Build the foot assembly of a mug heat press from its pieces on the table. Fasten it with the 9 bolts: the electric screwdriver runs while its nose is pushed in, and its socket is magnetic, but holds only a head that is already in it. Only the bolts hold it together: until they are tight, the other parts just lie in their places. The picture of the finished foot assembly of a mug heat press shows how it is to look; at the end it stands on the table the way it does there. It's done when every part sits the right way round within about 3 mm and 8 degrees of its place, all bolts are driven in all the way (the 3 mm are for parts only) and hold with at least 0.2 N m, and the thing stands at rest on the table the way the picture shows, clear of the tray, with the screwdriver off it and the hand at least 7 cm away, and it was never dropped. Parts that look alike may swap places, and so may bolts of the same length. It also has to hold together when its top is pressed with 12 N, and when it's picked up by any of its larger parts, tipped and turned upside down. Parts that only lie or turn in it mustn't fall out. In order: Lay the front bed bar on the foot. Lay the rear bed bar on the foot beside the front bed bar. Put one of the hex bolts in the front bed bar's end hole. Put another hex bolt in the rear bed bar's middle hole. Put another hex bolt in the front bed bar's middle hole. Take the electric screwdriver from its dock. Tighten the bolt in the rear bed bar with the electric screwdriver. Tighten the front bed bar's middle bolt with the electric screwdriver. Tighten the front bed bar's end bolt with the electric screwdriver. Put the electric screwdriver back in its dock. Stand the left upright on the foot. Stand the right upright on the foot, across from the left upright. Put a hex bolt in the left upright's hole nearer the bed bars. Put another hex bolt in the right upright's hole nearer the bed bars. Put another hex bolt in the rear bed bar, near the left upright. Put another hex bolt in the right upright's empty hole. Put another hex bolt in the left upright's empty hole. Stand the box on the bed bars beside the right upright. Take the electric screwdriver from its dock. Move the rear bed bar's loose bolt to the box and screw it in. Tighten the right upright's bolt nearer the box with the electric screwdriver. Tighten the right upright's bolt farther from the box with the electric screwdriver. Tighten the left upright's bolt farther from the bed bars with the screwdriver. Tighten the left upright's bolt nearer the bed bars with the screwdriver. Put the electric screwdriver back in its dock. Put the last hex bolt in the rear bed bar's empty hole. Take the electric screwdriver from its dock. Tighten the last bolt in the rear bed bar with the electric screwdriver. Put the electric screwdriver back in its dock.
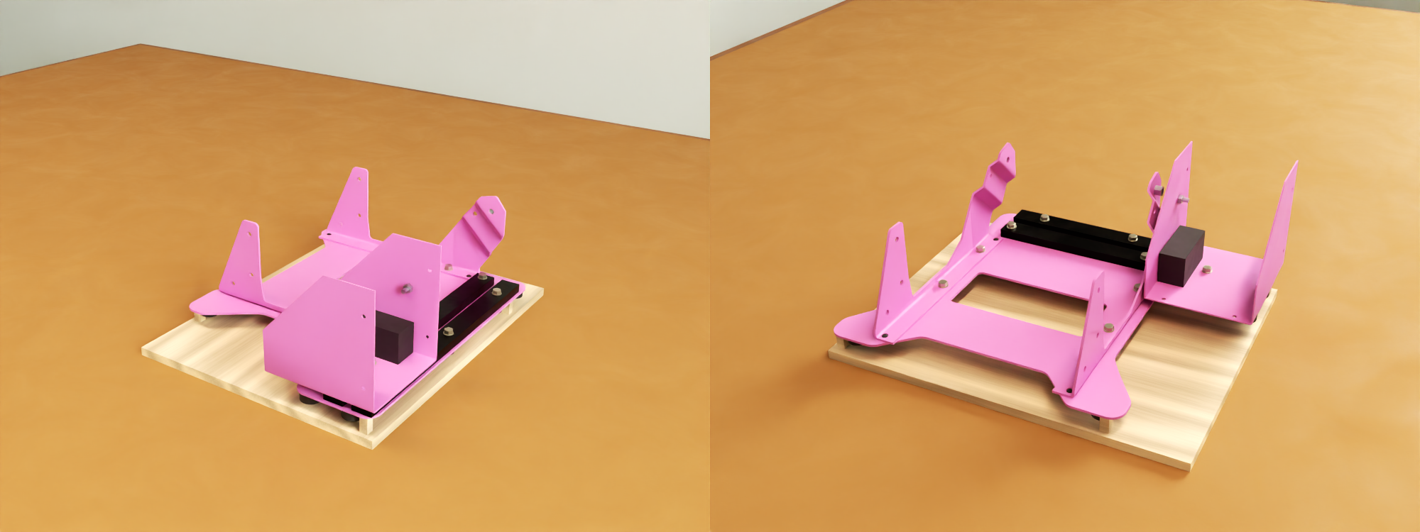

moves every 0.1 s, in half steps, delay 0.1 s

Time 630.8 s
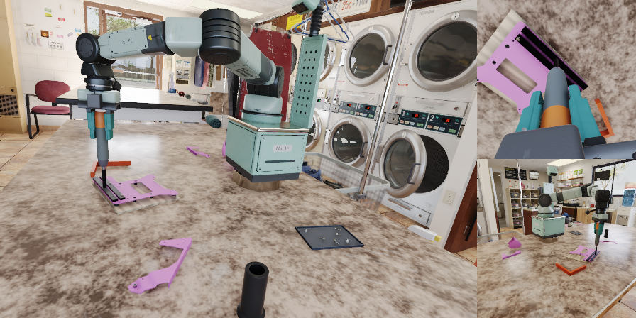C517 R411548435500600500401500488030e490476420

R502508500
hold
R502508500
hold
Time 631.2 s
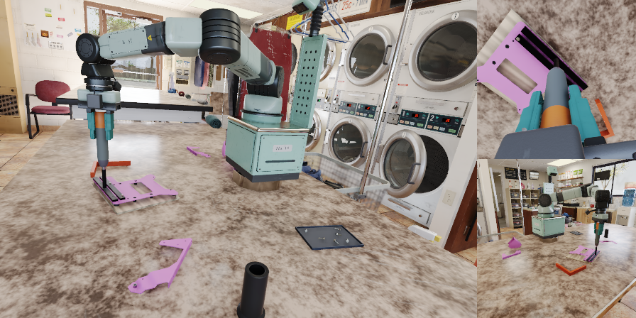C517 R411548435500600500401500488030e490476420

hold
hold
hold
hold
